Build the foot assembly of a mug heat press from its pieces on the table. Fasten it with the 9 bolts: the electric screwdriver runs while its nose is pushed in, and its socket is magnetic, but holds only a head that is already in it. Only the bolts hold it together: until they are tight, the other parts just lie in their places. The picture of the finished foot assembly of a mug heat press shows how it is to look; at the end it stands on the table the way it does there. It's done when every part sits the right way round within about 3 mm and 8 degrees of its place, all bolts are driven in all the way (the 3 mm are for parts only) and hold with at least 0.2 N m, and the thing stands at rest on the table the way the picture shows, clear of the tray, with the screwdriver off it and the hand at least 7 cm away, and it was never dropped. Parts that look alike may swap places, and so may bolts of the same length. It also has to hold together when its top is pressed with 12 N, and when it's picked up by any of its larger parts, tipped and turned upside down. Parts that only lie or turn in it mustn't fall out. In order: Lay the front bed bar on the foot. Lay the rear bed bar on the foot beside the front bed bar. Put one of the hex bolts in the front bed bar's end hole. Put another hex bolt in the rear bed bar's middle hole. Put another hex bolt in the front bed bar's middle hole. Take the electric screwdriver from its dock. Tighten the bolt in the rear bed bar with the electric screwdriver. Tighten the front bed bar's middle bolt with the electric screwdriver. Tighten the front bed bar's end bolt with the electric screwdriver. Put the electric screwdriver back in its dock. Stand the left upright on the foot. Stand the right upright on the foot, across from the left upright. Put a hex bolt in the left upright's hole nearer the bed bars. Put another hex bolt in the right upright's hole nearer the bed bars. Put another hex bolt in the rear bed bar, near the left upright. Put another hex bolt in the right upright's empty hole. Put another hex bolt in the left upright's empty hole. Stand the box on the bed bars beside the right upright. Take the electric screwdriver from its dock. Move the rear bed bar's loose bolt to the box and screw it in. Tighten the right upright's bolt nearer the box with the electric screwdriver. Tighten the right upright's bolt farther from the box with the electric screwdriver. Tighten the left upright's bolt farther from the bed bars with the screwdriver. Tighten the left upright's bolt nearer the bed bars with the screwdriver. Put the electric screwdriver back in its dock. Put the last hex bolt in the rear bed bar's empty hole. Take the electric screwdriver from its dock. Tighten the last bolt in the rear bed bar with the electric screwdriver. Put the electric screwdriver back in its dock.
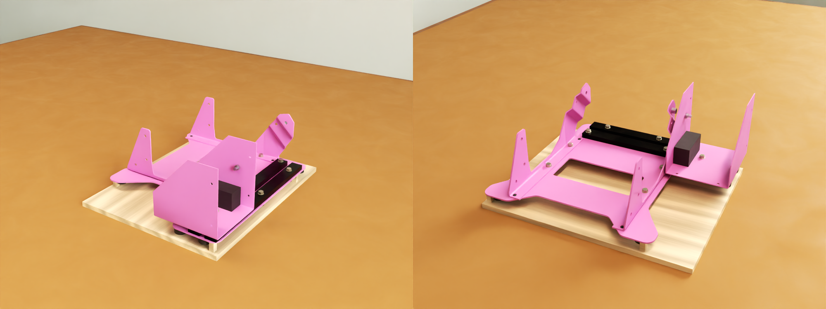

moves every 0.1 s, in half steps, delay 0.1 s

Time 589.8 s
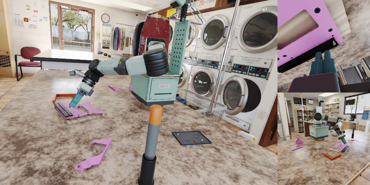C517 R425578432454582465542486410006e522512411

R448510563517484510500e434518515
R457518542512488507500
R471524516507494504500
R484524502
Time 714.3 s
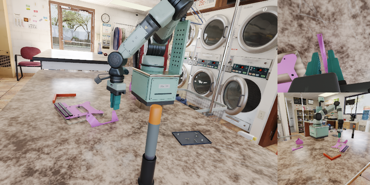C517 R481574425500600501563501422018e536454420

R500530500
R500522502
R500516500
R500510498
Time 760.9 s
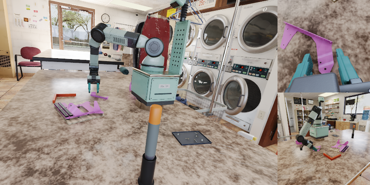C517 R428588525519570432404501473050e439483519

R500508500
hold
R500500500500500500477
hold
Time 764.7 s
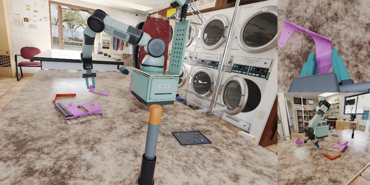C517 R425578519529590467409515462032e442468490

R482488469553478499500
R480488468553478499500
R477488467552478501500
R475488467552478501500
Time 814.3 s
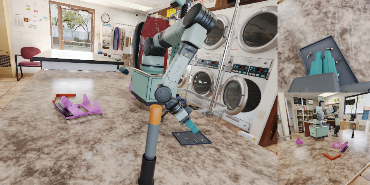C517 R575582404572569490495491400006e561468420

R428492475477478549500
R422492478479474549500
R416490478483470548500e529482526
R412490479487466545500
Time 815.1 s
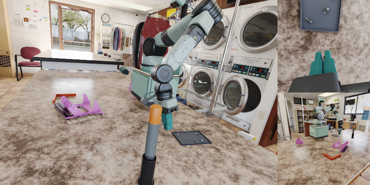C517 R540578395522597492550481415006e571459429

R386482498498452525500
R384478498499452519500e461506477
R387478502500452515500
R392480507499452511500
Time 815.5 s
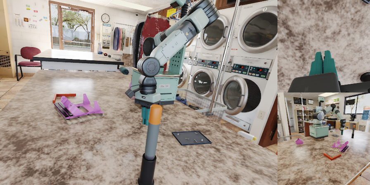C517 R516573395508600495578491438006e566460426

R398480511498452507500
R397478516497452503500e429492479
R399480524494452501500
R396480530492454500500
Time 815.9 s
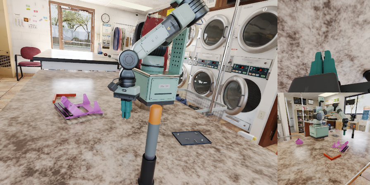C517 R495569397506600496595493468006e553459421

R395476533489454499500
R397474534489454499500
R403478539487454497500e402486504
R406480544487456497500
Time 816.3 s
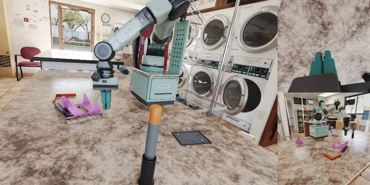C517 R473564404509599491600491502006e532454420

R406482551484456496500
R408480554483456496500
R410478560479456497500e392490531
R413476565479458499500
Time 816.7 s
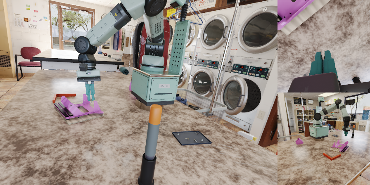C517 R454560415516597483594491534006e511452423

R417478564479458499500
R422484559479460499500
R439500551481468499500
R455522542483476498500e431528528
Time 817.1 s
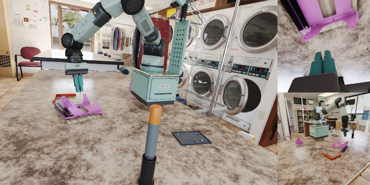C517 R437557428523594474580497560006e490451432

R477550524
R492570510496494501500
R503574497
R508564490500500500500
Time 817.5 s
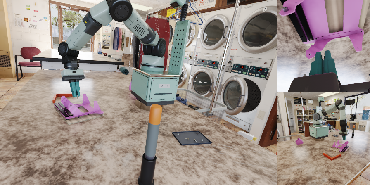C517 R433567432526592471574500567006e478459435

R509558487
R510552489e497538486
R508544490
R508536490
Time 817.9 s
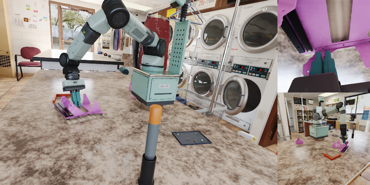C517 R435579430526592471574500567006e475467433

R503518495
hold
R500500500
hold
hold
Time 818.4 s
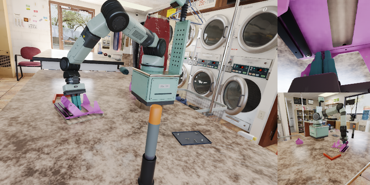C517 R435583429526592471574500567006e475470431

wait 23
R500502500
R498504500
R500506498
hold
R502504500
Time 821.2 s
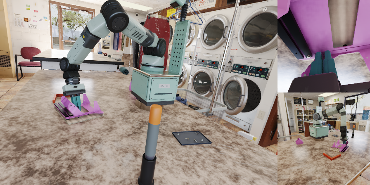C517 R435583429526592471574500567006e475471431

R500504500
R500504500
hold
R502502500
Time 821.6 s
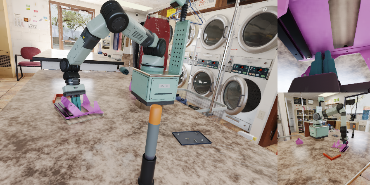C517 R435584428526592471574500567006e475471431

hold
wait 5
R500502498
R500504498
hold
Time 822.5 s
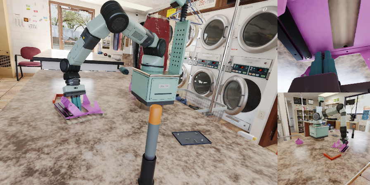C517 R435584428526592471574500567006e475471431

R500504500
hold
R500502498
hold
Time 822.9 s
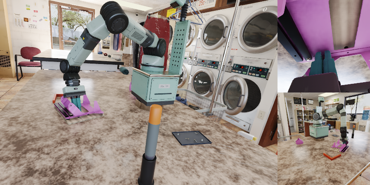C517 R435585428526592471574500567006e474472431

R502502500
R500502500
hold
hold
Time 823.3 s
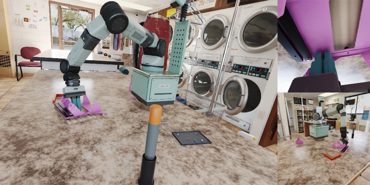C517 R435585428526592471574500567006e474472431

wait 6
R500502500
hold
R500502500500500500515
R500502500500500500505
hold
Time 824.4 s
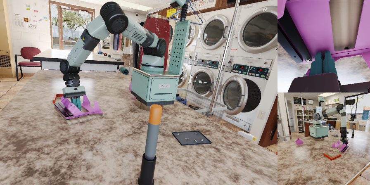C517 R435586428526592471574500567006e474472431

R500500500
hold
hold
hold
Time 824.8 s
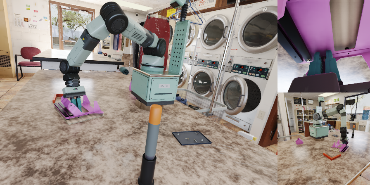C517 R435586428526592471574500567011e474472431

hold
hold
R499488502
R495476505
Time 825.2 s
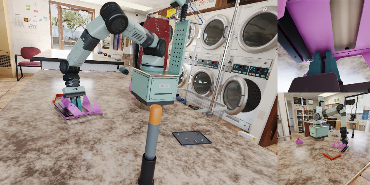C517 R435586428526592471574500567011e474472431

R492466508
R492466510
R494476510
hold
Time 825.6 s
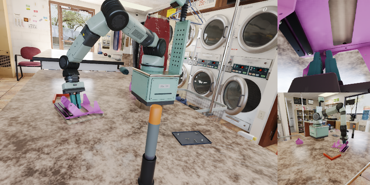C517 R434580429526592471574500567011e475468432

hold
hold
hold
hold
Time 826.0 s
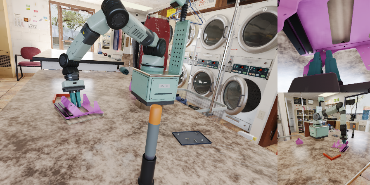C517 R434579430526592471574500567011e475467433

hold
hold
hold
hold
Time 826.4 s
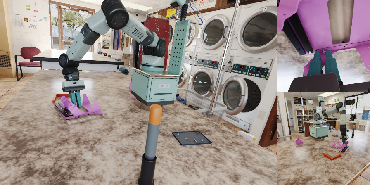C517 R434579430526592471574500567011e475467433

hold
hold
hold
hold
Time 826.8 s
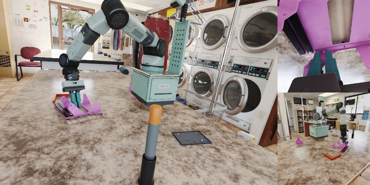C517 R434579430526592471574500567011e475467433

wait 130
R500498500
R497482503
R491466506
R490452509500502500500e512472505
R495448503502506500500
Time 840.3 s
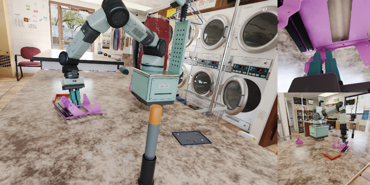C517 R433575431526592471574500567011e475465434

R511448485503516497500
R531458467507528496500
R554468451511540493500
R572472441513550493500e587464470
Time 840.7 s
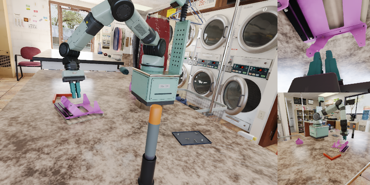C517 R435565428524592470582498558011e481458433

R579478437512554491500
R581482436510556491500
R582486440506556490500
R585488444503556489500e586472491
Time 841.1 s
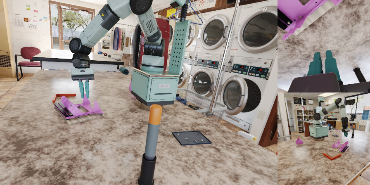C517 R450560416518594470597489524011e499450428

R586492449503556487500
R588494455502556485500
R586496458500556484500
R586500458498554482500e564480507
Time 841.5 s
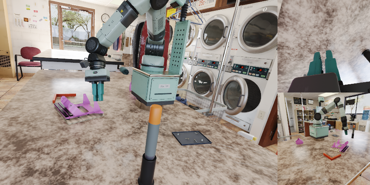C517 R468558405513593466597480484011e516444427

R583502461498552482500
R584502464497552480500
R587502470496554476500
R590504473496552474500e544486512
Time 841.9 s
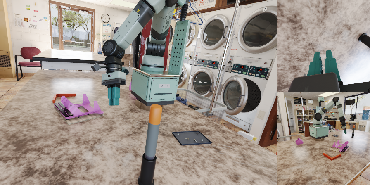C517 R486558397511591459580468449011e528440429

R591504477493550473500
R592504481493548471500
R585506487495548470500
R586508491496546468500e534500506
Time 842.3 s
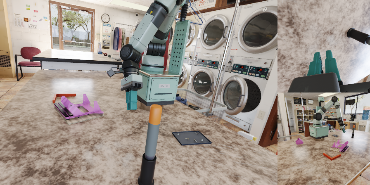C517 R505559392512587452549453427011e536437432

R589510494495544464500
R590512496495544462500
R584516497497542462500
R580520498498540461500
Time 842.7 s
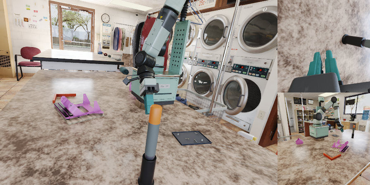C517 R523561391515582444509443418011e543438432

R579520501498538459500
R578518505497536457500e518526483
R579520509501536454500
R581522510503534454500
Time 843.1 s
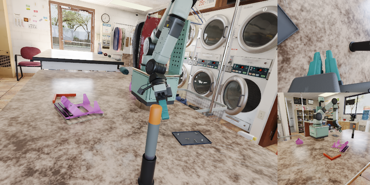C517 R539565391522576438470445422011e547442430

R578524513503532454500
R581526517504532451500
R575526520506530451500
R573526521508528451500e500556469
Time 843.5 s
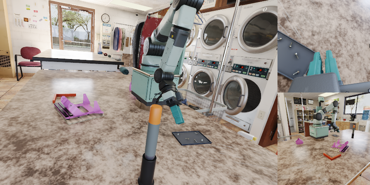C517 R556570394530568434436463433011e548450425

R569534522509524452500
R561540522508520457500
R546540517506514467500
R527532510505508480500
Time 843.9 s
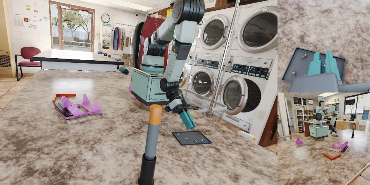C517 R570577398540561431417492445011e548463418

R513520503
R504508501
hold
hold
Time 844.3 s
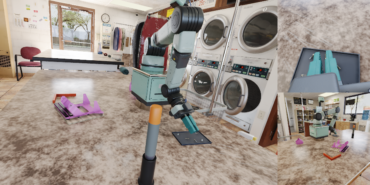C517 R574582400542559431415500448011e547470415

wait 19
R501506496500502500500
R505520488500506500500
R507526486
R505524488500504500500
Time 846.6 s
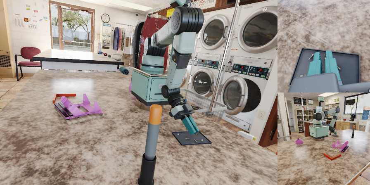C517 R574583399541559430414500449011e548471415

R503516489
R502510493
R503504497
R502502500
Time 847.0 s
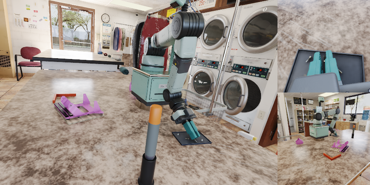C517 R575587397540559430413500451011e548475414

hold
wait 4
R500502498
R500504498
R500504498
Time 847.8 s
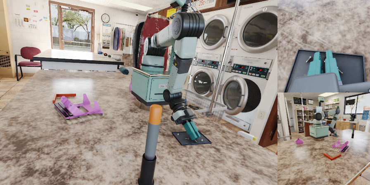C517 R575588396540559430413500451011e549475414

R500504500
hold
hold
R502500500500500500489
